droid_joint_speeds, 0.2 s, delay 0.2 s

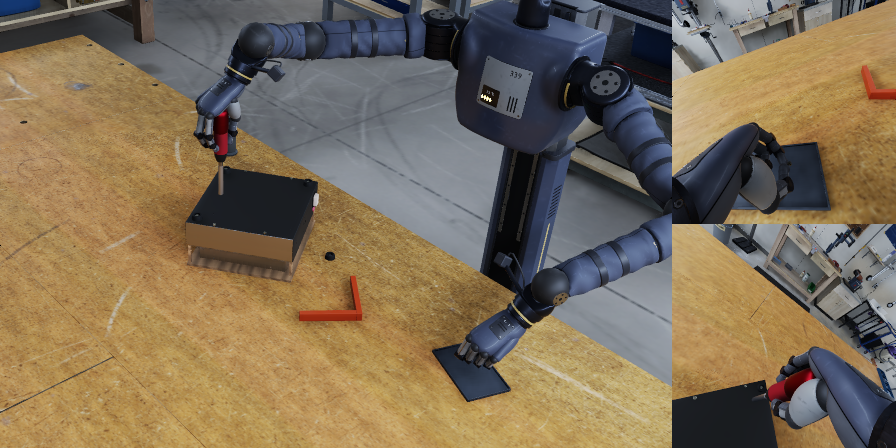R joints 85 40 -64 70 58 -84 35, 695 -311 303, -7 -1 -100, 98 -18 -7, 22, tips 15 29 124, 23 65 124, 6 66 124, -10 43 56, -22 42 51. L joints 50 60 -72 88 74 -31 27, 574 284 23, -5 -35 -93, -99 10 1, 0, tips 18 -40 106, 19 -52 108, 6 -45 63, -10 -43 56, -22 -42 51. Torso joints 676. Base. Camera 1729 898 1152, -64 -54 -55, -68 73 6

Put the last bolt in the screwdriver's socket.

[-0.10, 0.12, 0.06, 0.54, 0.12, -0.08, 0.03, 0.93, 0.000, 0.000, 0.000, 0.000, 0.000, 0.000, 0.000, 0.000, 0.000, 0.000, 0.000, 0.000, 0.000, 0.000, 0.000, -0.25, -0.02, 0.19, 0.19, 0.74, 0.23, -0.32, 1.00, 0.000, 0.000, 0.000, 0.000, 0.000, 0.000, 0.000, 0.000, 0.000, 0.000, 0.000, 0.000, 0.000, 0.000, 0.000, 0.000, 0.000, 0.000, 0.00]
